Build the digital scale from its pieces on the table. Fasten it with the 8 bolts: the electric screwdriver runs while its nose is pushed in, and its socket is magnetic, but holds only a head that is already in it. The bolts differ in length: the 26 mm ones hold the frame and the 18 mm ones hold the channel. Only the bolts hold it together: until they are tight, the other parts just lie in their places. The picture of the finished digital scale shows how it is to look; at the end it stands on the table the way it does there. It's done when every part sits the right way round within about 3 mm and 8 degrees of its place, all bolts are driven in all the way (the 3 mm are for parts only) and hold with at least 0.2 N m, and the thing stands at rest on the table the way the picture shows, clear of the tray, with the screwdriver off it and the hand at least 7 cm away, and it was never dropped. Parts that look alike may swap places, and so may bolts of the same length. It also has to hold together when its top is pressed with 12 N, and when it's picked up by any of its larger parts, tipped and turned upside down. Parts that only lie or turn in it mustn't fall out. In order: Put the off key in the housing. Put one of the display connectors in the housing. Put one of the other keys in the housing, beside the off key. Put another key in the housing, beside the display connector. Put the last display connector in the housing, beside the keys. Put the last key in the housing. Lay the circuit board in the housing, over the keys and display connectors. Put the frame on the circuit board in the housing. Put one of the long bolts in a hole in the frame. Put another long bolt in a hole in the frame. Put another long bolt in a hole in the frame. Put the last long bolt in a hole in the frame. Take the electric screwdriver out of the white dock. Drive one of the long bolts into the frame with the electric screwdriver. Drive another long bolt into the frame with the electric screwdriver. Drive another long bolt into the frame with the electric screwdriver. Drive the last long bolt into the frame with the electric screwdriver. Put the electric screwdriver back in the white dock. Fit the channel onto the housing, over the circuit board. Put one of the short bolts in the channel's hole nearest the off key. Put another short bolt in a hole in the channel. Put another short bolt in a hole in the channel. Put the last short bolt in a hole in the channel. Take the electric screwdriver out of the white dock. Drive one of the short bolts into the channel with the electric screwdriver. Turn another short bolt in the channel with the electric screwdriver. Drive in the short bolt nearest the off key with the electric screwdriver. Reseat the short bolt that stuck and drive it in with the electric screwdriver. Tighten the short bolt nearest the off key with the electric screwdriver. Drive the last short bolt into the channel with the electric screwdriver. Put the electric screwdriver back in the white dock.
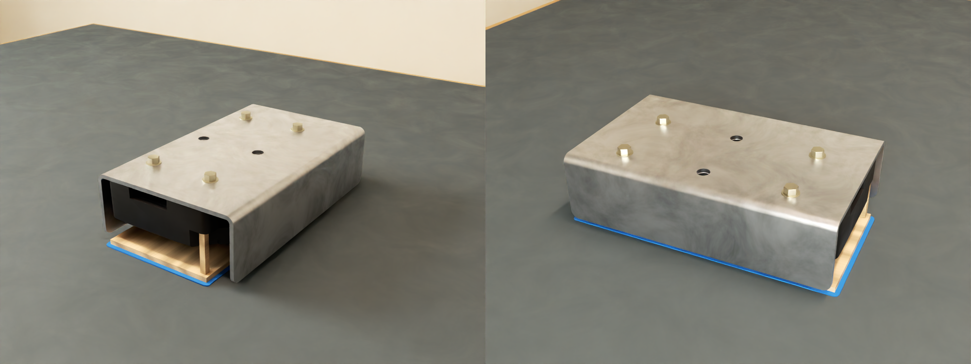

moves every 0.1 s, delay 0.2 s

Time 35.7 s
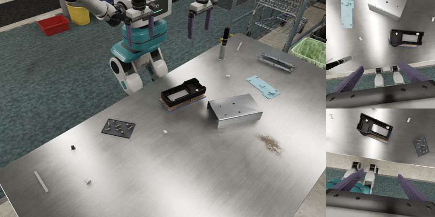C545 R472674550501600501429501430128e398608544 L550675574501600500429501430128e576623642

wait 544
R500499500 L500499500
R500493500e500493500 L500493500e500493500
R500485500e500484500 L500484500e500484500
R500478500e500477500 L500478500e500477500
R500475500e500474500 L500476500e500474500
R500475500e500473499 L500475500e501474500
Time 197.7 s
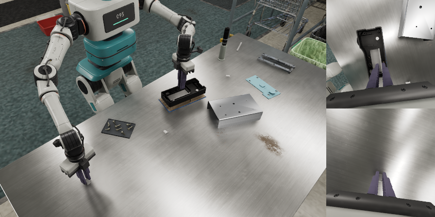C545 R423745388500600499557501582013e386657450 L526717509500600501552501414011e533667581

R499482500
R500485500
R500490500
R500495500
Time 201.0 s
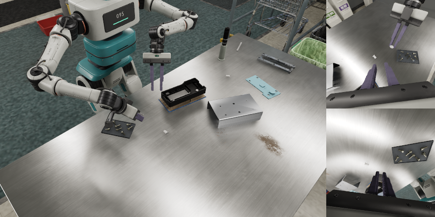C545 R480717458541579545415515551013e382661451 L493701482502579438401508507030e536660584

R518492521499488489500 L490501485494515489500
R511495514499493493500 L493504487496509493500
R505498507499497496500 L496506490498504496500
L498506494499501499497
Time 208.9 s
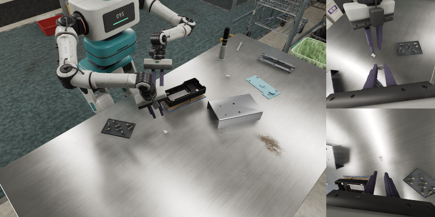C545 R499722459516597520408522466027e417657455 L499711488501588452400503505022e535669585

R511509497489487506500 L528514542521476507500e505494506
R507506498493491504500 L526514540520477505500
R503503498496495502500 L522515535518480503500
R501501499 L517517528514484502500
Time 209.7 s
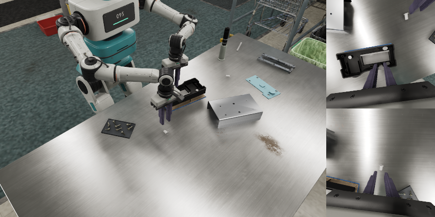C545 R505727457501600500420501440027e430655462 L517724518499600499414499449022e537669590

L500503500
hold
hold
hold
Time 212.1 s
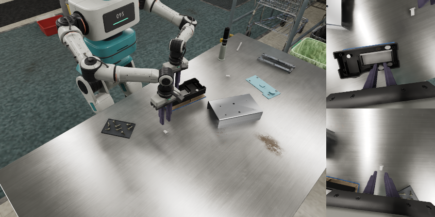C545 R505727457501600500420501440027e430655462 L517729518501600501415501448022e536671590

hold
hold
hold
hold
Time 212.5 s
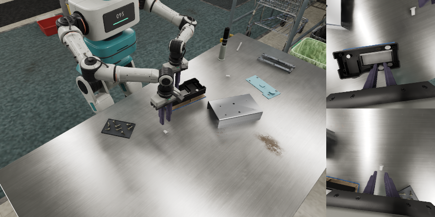C545 R505728457501600500420501440027e430655462 L518729518500600501415501448022e536671590

Le496511499
hold
hold
hold
hold
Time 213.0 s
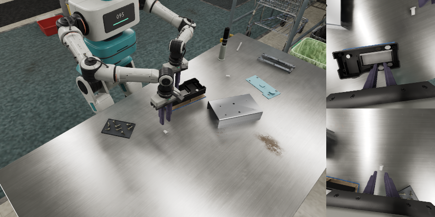C545 R505727457501600500420501440027e430655462 L518729518500600501415501448022e535674590

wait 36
R500502500 L500501500
R500506500 L500504500
R500510500 L500507500
R500512500 L500507499
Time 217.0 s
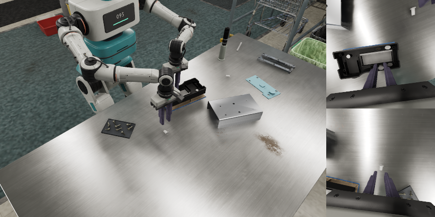C545 R505728457501600500420501440027e430656462 L518729518500600501415501448022e535674590

R500512500 L499506499
R501512500 L499504500
R501509500 L500502500
L501502501
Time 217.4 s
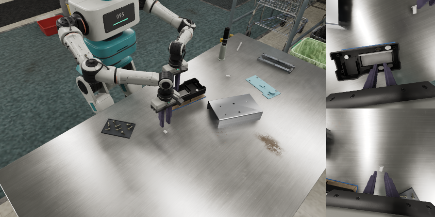C545 R505733457501600500420501440027e431658462 L517732518500600501415501448022e535675590

hold
R500500500 L500501501
hold
L500500499
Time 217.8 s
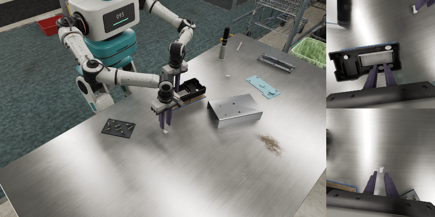C545 R506735457501600500420501440027e431659463 L517733518500600501415501448022e535675590

L500500499500499500514
L500500499500499500506
L499500500
hold
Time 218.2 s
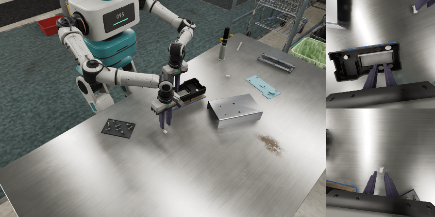C545 R506735457501600500420501440027e431659463 L517733518500600501415501447022e534676590

L500499500
L500496501
L501489501
L502482501
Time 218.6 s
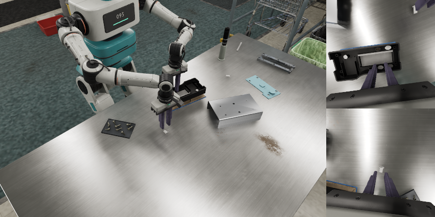C545 R505735457501600500420501440027e431659463 L517733518500600501415501447028e535675590

L501476500e504486499
L499474501500501500500e506479498
L499476500e507478498
L500482500
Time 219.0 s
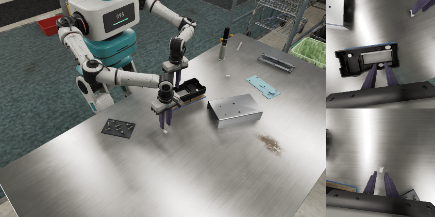C545 R506735457501600500420501440027e431658463 L518724518500600500415501447028e536669589

L500488499e503488498
L500494499
hold
hold
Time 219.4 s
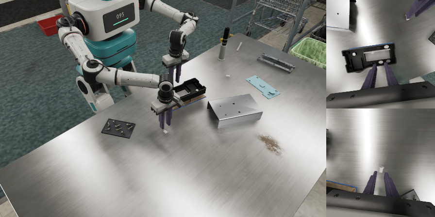C545 R506735457501600500420501440027e431659463 L517717518501600500415501448028e538664589

hold
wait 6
R499502500
R499506500
R499511499
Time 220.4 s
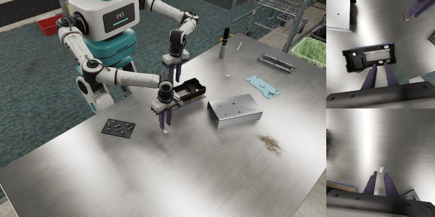C545 R505735457501600500420501440027e431659462 L517717518500600501415501448028e538664589

R499517499
R500519500
R500517500
R500512500
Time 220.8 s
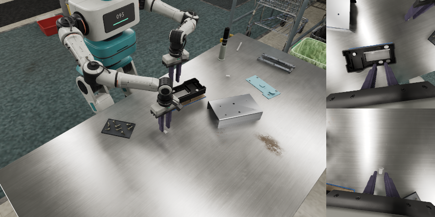C545 R505742456501600501420501440027e431662463 L517717518500600501415501448028e538664589

R500507500
R501503500500500500480
R500501500
hold
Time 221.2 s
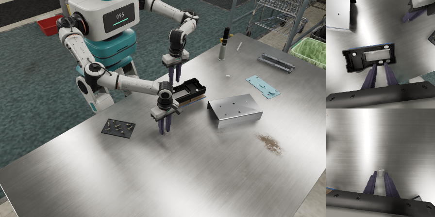C545 R505746456501600500420501440027e432664464 L517717518500600501415501448028e538664589

hold
hold
hold
hold
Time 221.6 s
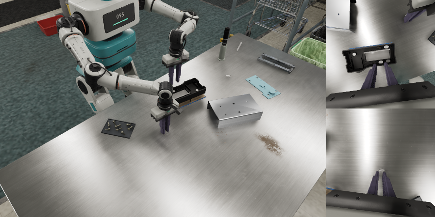C545 R505746456501600500420501440013e432664464 L517717518500600501415501448028e538664589

hold
R500498500
R500494500
R500489500
R500484500
R500483500
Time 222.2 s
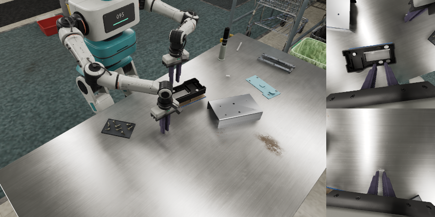C545 R505743456501600500420501440013e431663464 L517717518500600501415501448028e538664589

R500486500
R500491500
hold
hold
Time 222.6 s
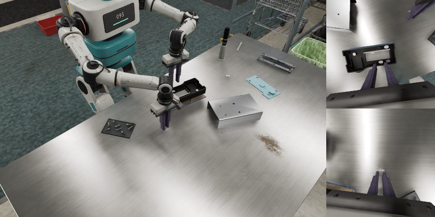C545 R505737456501600500420501440013e431660463 L517717518500600501415501448028e538664589

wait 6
R500499501 L500499500500499500500
R501496504500497497500 L500496498500496501500e501492500
R503493508500493494500 L500492496500491503505e502486499
R504488515500489490500 L500486493500485506500
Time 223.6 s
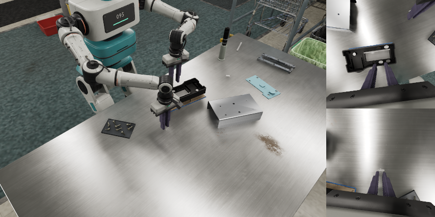C545 R505737457501600500421501439013e430659462 L517716518500600501415500447028e538662589

R505483522500485486500 L501480489500480508503
R506478528500481483500 L502474486501474510500
R507476532499478480500 L502470484503470511500e497486489
R508475533497478479500 L502469483504468512500e498477489
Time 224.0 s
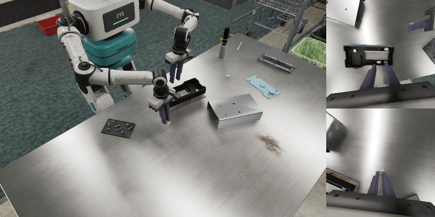C545 R507730465519598502435514425013e418658456 L518709514490600499432493427033e538658586

R508473533495478478500 L501468482505468512500
R508472532493479478500 L502470483506469512500
R507472531492480478500 L501473483507471512500
R506472531490481478500 L500480486507475511500
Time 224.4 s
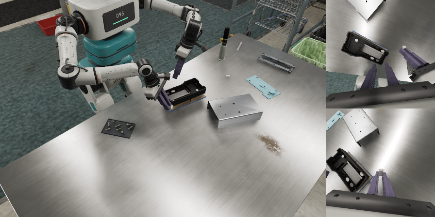C545 R511719479548587507471523407013e405659452 L518695507473596497477491403031e536650580

R505473531489482478500 L498488489505481508504
R505476528489485480500 L497496492503487505500
R505480523491489484500 L497502495502492503500
R503486516494492489500 L497506497
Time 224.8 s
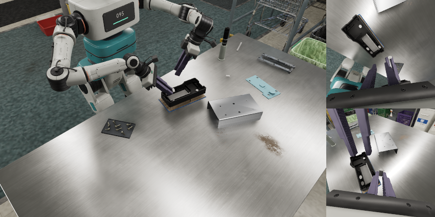C545 R513706493572568511505512401013e397661451 L518687501460591494512499401031e533648576

R502491510496495493500 L498506499
R501496504498498496500 L498504500500500500497
R500499501 L500501500
hold
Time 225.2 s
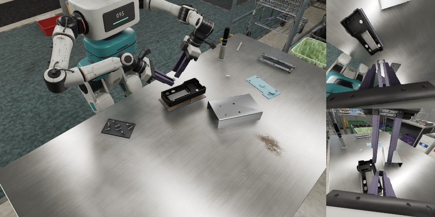C545 R515701499581558514516501401013e395663452 L517689500458591494517501401035e533649576

hold
hold
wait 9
L499502500
L497506500
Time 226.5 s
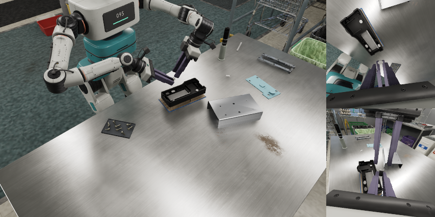C545 R515701499581557514516501401013e395663452 L517689500458591494517501401032e533649576

L495510499
L494513499501501500500
L495512499
L497508499
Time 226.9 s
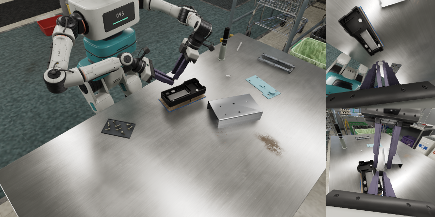C545 R515701499581557514516501401013e395663452 L515693500458591494516501401032e533651576

L498504500500500501485
hold
hold
hold
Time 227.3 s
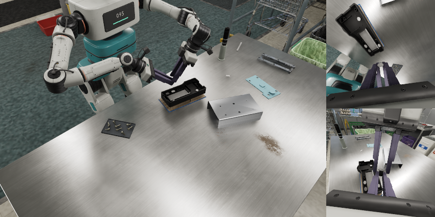C545 R515701499581557514516501401013e395663452 L514696500458590495516502401023e533653575

hold
hold
L500500500500500500493
hold
hold
L500500500500500500504
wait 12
Le493519494
hold
hold
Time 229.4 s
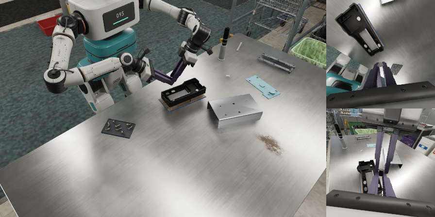C545 R515700499581557514516501401013e395663452 L514696500458590495516502401022e531656574

hold
R500500500
hold
hold
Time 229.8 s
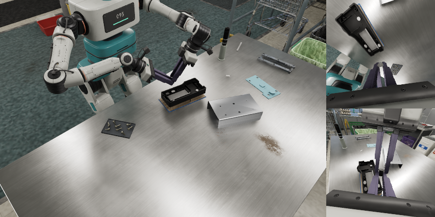C545 R515701499581557514516501401013e395663452 L514696500458590495516502401022e531658574

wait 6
R500500500500500500516
hold
hold
hold
hold
hold
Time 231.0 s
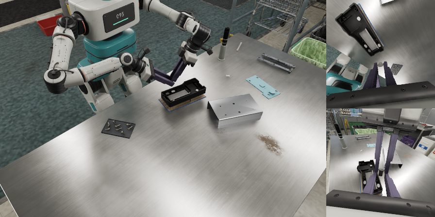C545 R515701499581557514516501401029e395663452 L514696500458590495516502401022e531658574

hold
R497498500
R492495499
R486493497501501503500
R482492496502503507500
R477494495504506513500 L501498500
R473497494506508518500e501476497 L503497500499501499500e502494502
